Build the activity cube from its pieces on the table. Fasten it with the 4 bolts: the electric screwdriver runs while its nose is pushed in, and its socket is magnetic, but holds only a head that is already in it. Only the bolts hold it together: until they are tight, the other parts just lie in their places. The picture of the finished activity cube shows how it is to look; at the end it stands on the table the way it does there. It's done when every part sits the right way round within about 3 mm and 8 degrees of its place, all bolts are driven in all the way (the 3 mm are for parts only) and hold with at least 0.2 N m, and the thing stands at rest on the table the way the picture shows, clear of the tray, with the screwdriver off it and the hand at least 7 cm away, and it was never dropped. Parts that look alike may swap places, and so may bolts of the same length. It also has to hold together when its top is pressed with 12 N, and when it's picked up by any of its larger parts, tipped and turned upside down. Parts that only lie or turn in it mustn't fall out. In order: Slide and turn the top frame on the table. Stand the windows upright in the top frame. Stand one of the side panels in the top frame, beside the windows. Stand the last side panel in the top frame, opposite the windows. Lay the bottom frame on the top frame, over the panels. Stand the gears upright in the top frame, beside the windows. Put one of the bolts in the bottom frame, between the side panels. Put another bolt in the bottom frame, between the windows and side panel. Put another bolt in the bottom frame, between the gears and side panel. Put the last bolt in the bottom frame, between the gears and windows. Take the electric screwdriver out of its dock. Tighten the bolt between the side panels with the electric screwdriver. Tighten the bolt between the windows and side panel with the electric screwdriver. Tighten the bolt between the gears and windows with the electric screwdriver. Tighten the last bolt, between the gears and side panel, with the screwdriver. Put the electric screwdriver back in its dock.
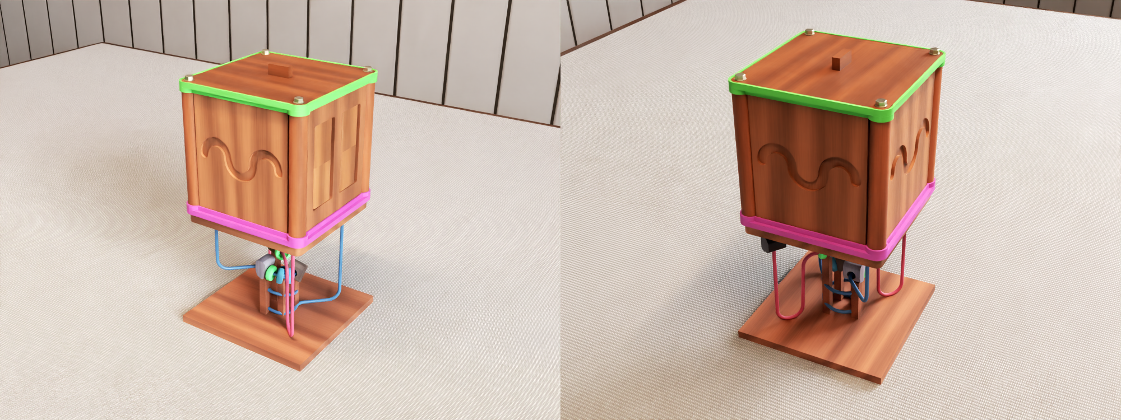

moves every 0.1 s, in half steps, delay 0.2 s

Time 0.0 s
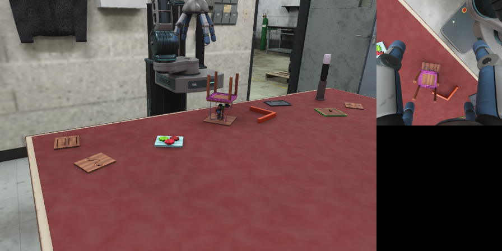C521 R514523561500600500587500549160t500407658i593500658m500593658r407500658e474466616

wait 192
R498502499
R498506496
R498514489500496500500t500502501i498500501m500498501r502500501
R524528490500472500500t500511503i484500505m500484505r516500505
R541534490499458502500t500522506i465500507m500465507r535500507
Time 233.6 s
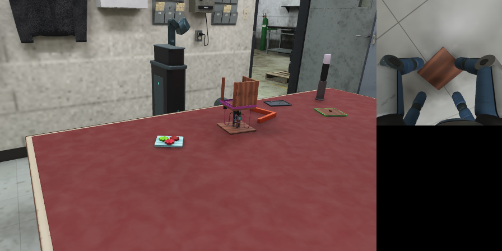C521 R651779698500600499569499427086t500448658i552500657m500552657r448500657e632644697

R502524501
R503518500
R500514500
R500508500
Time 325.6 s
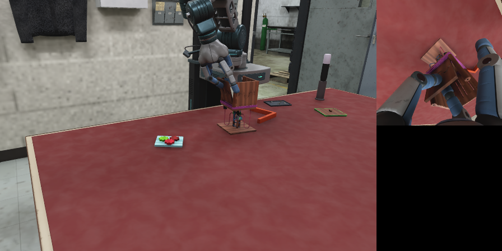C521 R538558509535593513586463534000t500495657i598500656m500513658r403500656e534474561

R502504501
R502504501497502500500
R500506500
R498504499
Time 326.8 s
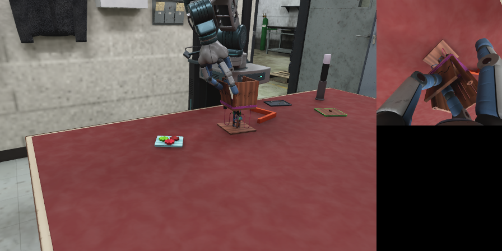C521 R537559509533594510588466534000t500495657i598500656m500513658r403500656e537472563

R514496505493500517500
R514496505492500519500
R513498506493500520500
R514498505495500518500
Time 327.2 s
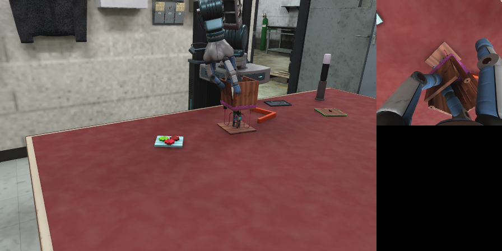C521 R540559510521598505591478535000t500495657i598500656m500513658r403500656e545466568

R514498505493500517500
R514500505494500515500
R514500505494500515500
hold
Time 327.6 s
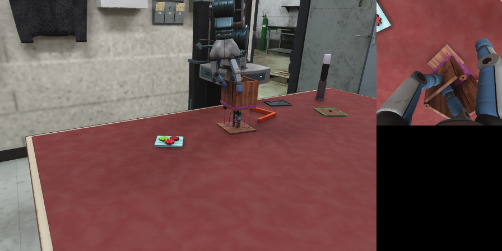C521 R542558511509600500593492536000t500495657i598500656m500513658r403500656e553462573

hold
R500502500
hold
Re487500501
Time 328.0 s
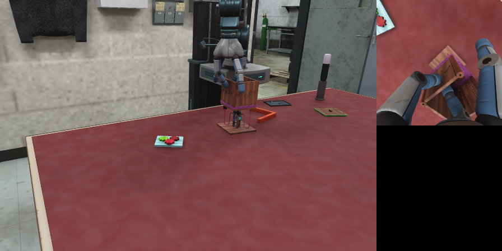C521 R543558512503600499593497536000t500495657i598500656m500513658r403500656e557461575

Rt500513492m500479487
Rt500506496m500489494
Rt500499500m500501500
Rt500498500m500502500
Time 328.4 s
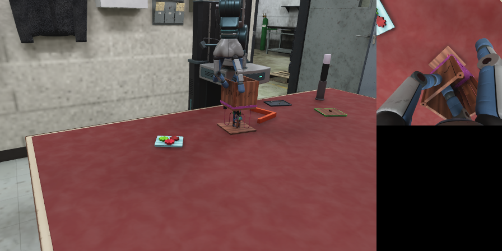C521 R543558512503600499593497536000t500495657i598500656m500513658r403500656e555461576

Rm500502500
Rt500499500
Rt500498500i502500499r498500499
Rt500497500m500501500
Rt500498500
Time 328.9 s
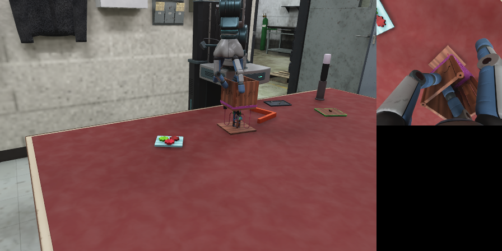C521 R543558512503600499593497536005t500492657i598500656m500516658r403500656e555461575

Rt500495500i513500493m500500499r488500494
Ri515500491m500498499r482500489
Ri514500491r485500491
Rt500497500i508500494m500500499r487500490
